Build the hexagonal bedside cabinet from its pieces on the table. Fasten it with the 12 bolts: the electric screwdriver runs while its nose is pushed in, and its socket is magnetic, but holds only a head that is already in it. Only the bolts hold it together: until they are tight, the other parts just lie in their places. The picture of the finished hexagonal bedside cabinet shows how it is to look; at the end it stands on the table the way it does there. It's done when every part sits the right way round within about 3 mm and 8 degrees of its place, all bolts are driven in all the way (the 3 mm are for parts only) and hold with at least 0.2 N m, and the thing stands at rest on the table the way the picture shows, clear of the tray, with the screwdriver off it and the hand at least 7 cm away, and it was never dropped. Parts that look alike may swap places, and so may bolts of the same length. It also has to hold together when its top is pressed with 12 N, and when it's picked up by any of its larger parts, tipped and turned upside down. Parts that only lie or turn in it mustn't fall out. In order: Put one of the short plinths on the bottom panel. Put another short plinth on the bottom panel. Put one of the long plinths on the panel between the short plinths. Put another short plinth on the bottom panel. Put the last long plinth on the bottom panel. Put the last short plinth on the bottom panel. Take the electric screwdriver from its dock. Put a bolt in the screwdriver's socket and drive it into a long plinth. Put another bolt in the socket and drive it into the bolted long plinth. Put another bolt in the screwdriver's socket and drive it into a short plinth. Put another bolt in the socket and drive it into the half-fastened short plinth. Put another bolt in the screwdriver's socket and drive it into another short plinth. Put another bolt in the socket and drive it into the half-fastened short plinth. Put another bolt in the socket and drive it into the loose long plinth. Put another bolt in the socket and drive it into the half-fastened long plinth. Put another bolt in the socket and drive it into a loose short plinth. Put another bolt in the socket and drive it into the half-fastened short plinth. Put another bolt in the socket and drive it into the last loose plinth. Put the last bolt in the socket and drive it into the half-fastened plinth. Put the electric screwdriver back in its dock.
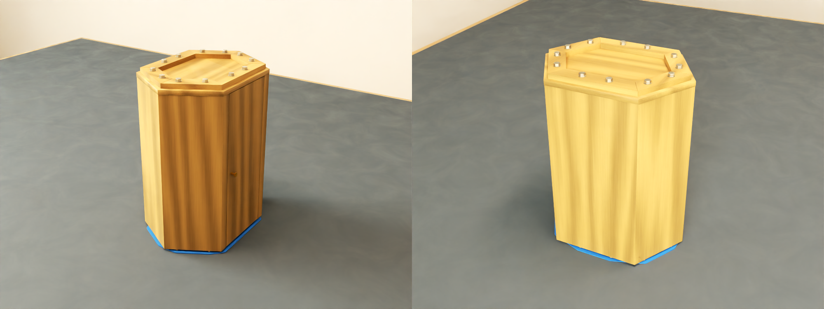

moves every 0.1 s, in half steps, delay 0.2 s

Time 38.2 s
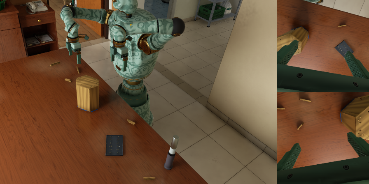C538 R417716601500600500559500419110e396665670 L489691550500600500560500420110e561627554

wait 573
L497500497499502502500
L491500492496504505500
R502498501 L486502486494504508500e501502498
R502498501 L481502482491506511500
L477500478488510514500e503504497
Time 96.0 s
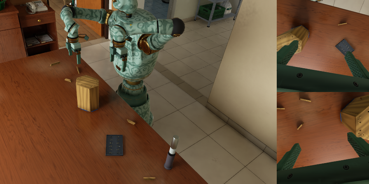C538 R417716600500600500559500419110e396665670 L488691549498600498559500419110e561627554

L471500473486512517500e504504495
L463498466482514521500e504506495
L458496462479518524500e505508494
L453492460477522525500
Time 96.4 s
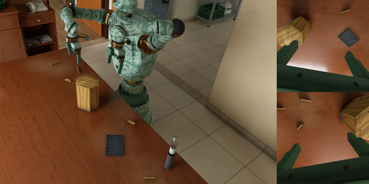C538 R417716601500600500559500419110e396665670 L482691544487599490553499415110e561628553

L447486458472526526500e504510493
L440480457467530530500e505510494
L435472459463534532500e506512492
L434466463460538532500e506514490
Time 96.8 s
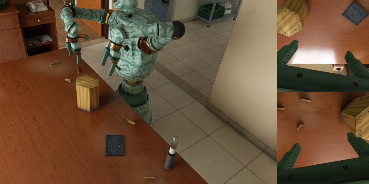C538 R417716600500600500559500419110e396665670 L471689535467592477539491408110e562630551

L434458470457544532500e506514490
L433450477453548534500e509516489
L434444489449552533500e508518488
L436440504444554532500e508518488
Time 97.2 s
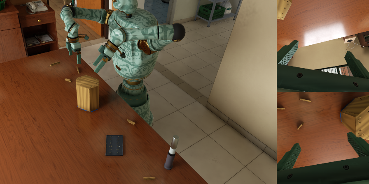C538 R417716600500600500559500419110e396665670 L457682527440573467515470406110e562632550

L442438519440558531500e508520488
L449438536437562531500e509522486
L459444552434564528500e509522486
L472452568433566527500
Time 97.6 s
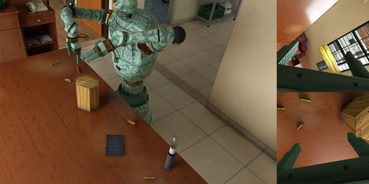C538 R417716601500600500559500419110e396665670 L444669529414544473490435425110e563635547

L485460579430568527500
L499460585427568527500
L514462585426566526500e511512496
L527470583425564523500
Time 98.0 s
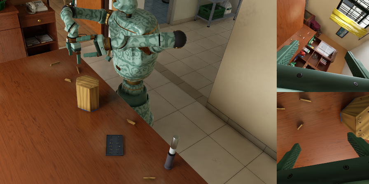C538 R417716600500600500559500419110e396665670 L439660544402520502480405474110e565640545

L539488578424564519500e511514496
L548508570425562515500
L557528556427560509500e511512496
L563544543428558505500
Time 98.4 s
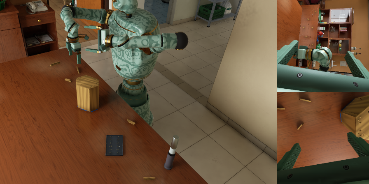C538 R417716601500600500559500419110e396665670 L445656560409516537497406534110e567641545

L567558526428554499500e508510499
L570568507430550493500e507512498
L570570488435546487500e507510498
L573568473439542482500e506504500
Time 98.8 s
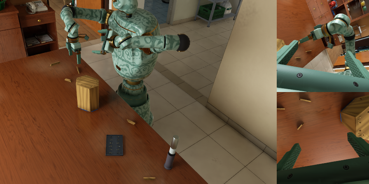C538 R417716601500600500559500419110e396665670 L458666568427539556521435573110e570644544

L573566460441538479500e504504501
L571560450444534476500e504502501
L569552443448528475500e503502500
L569542437454524474500e504502501
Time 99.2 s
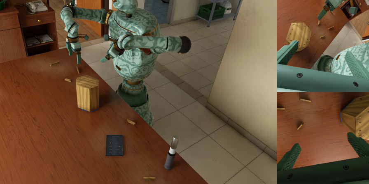C538 R417716601500600500559500419110e396665670 L473680561450570550539467586110e572646544

L565534435459518474500e503502503
L561526437464514472500e502502501
L557518441467510474500e502500501
L554512446471506475500e503500500
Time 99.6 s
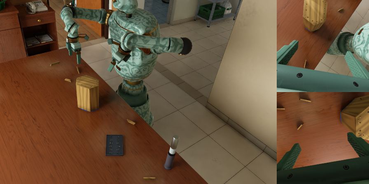C538 R417716601500600500559500419110e396665670 L487689548470590531549486586110e573648544

L550508450474504478500e502500501
L543504455478502479500e500500500
L538500461481500482500e500500500
L533498467484498484500e500498500
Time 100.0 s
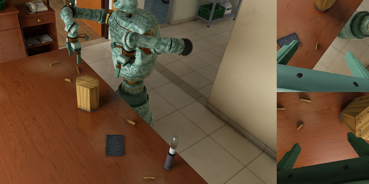C538 R417716601500600500559500419110e396665670 L498691536486598514551495586110e575649544

L529496475486498486500e500498500
L522496480489498488500
L516498484492500494500e502500501
L511498491495500496500
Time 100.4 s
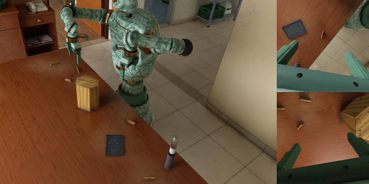C538 R417716601500600500559500419110e396665670 L504691530497600503550499587110e575650544

L508498496
hold
L502498501498500499500
L500500500
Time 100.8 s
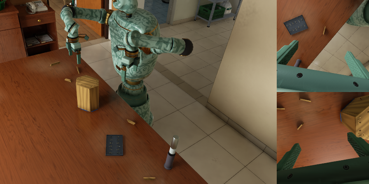C538 R417716600500600500559500419110e396665670 L506691528499600501550500587110e575650544

hold
hold
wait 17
R497496510 L502508501
R490494521500502500500 L505520504500500500460
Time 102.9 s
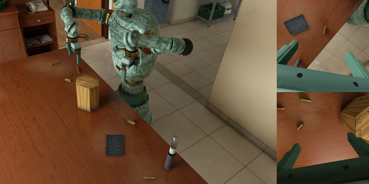C538 R417716601500600500559500419110e396665670 L506691528500600500550500587110e575649544

R478490539500504500500 L506542508500500500460e510540488
R468486559500504500500 L510562513500500500460
R460482576500504500500 L514582514500500500460
R456480583500506500500 L517592514500500500460
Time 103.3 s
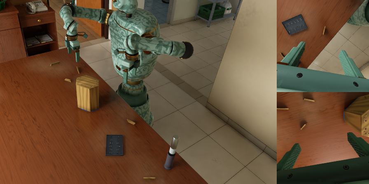C538 R413714606500600500558500418110e394664674 L507698529500600500550500587070e576653543

R461480577500506500500 L517586514500500500460
R467484567503506500500 L514572514500500500460e519532505
R471486559503504500500 L512564513498500499472
R470484566500504500500 L516572516
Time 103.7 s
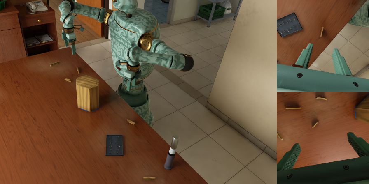C538 R405711622500600499555499416110e390662692 L510716532499600500550500587032e581671540

R465480578500506500500e501502577 L513586519
R460474584503506500500 L512594523
R458474587503506500500 L515596526
R458474587502506501500 L516594524
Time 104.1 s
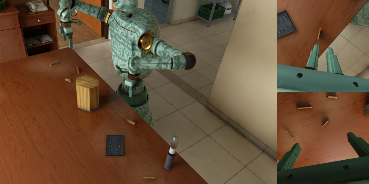C538 R398707637500600499551500414110e390661707 L513733535500600500549500587018e584669542

R456476589500508500500 L516594521
R459476583500508500500 L516592519
R461478577503506500500 L519590518
R470482564503504500500 L517574517
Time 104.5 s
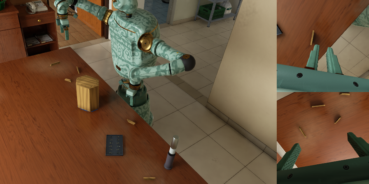C538 R389702655500600499547499412110e394661724 L516753540500600500549500587018e583672542

R478488547502504501500 L514550512
R487494528 L508526506
R494498513
hold
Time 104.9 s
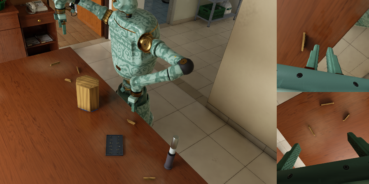C538 R383699667500600499544499410110e398662735 L519767542500600500549500587018e582677540

hold
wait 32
L500500497500500500496
L496504489
L492508478
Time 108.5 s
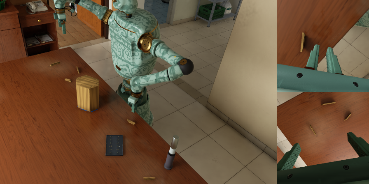C538 R383699668500600500544500410110e398662736 L519768543500600500549500587018e582677540

L488514461
L483520449500502500500
L483524446
L486526454
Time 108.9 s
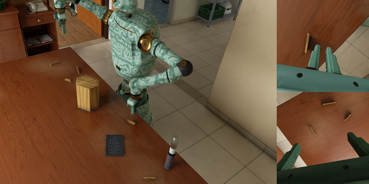C538 R383699668500600500544500410110e398662736 L517770538500600500549500587014e581680539

L492528472
L498528487
L501524498
L505518504
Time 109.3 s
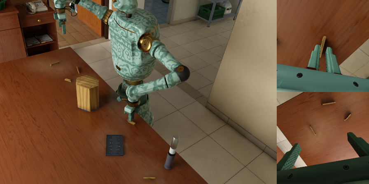C538 R383699668500600500544500410110e398662736 L514775529500600500550500586014e578688538

L506510505
L508502506
L506498508
L505498507
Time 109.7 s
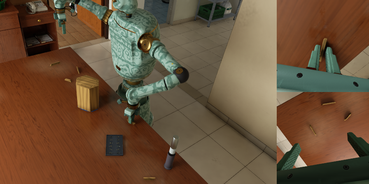C538 R383699668500600500544500410110e398662736 L515779529500600500550500587014e578690538

L503498505
L502500504
L500500506
L499502504502500501504
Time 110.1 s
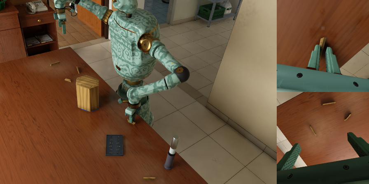C538 R383699668500600500544500410110e398662736 L516779530500600500550500587014e578688538

L499504502
L498508499500500500504
L498510499
L502508501500500500503
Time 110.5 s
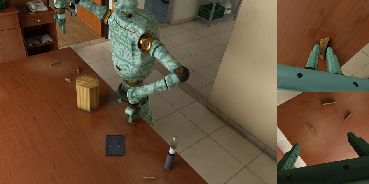C538 R383699668500600500544500410110e398662736 L516780531500600500550500587018e578689538

L503506503
L503504503
hold
L499500502
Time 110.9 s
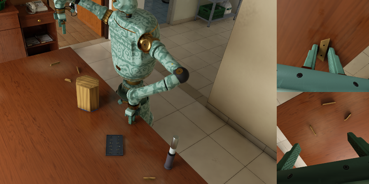C538 R383699668500600500544500410110e398662736 L516782531500600500550500587025e578690538

L499498502500500500484
hold
hold
hold
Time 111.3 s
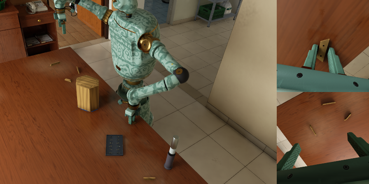C538 R383699668500600500544500410110e398662736 L516782531500600500550500587020e578690538

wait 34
L501494498
L501486498
L500472500500502500500
L495460503500504500500
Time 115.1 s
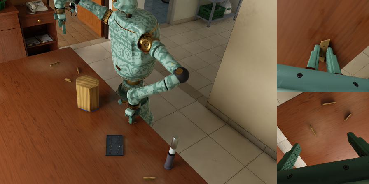C538 R383699668500600500544500410110e398662736 L516781531500600500550500587016e578690538

L481444510500512500500
L466428521500520500500
L458420528500524500500
L456418531500526500500
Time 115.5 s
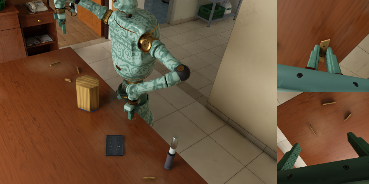C538 R383699668500600500544500410110e398662736 L513771532500600500555500583016e579686538

L453420531501528498500
L449420530501528498500
L447420529500526500500
L448418527500526500500
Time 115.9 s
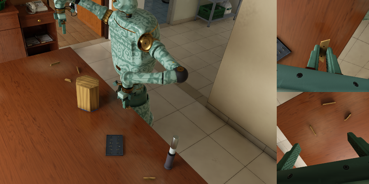C538 R383699668500600500544500410110e398662736 L504754538500600500570500571016e576689537

L449416530500528500500
L447416531501528498500
L446424533501528498500
L442438535502528501500e414478477
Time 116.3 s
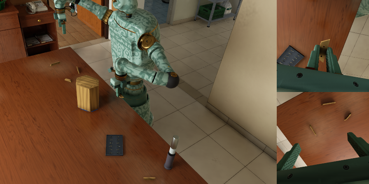C538 R383699668500600500544500410110e398662736 L493737544500600500583501556016e564696532

L434456538502526501500e413468482
L427470543500526500500
L419482549500528500500e400476494
L415490554502528501500
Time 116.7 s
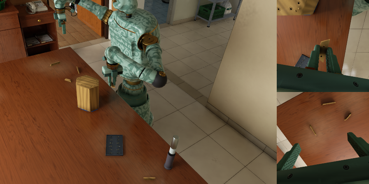C538 R383699668500600500544500410110e398662736 L480725551500600500592500539016e546693527

L416496552500526503500
L425504549500524503500
L445516534500516503500
L469528518502508501500
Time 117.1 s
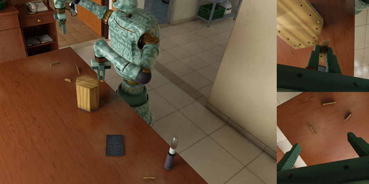C538 R383699668500600500544500410110e398662736 L462723562500600500598500520016e524689528

L488528505
L498520499
L501510498499500502500
hold
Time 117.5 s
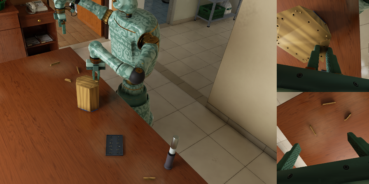C538 R383699668500600500544500410110e398662736 L456728566500600501599500514016e516691530

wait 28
L502500501
L503506500
L503512500500502500500
L503514500
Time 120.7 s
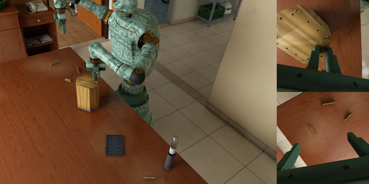C538 R383699668500600500544500410110e398662736 L456729565500600500599500514016e516692530

L502510501
L502508501
L502508501
L501506498
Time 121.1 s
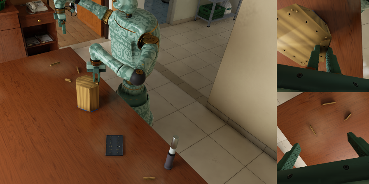C538 R383699668500600500544500410110e398662736 L456732565500600500599500513016e517693530

L501504498
L501504498
L501506498
hold
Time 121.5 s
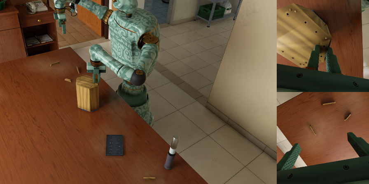C538 R383699668500600500544500410110e398662736 L457733565500600500599500513016e517694530

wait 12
L501504498500500500515
L500502497500500500508
L501500498
L500500500
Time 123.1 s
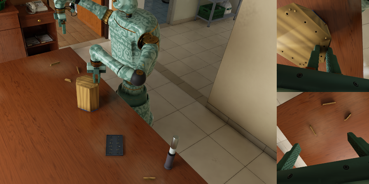C538 R383699668500600500544500410110e398662736 L457733565499600500599501513024e518694530

hold
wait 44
L500498500
L500494500
L503482500
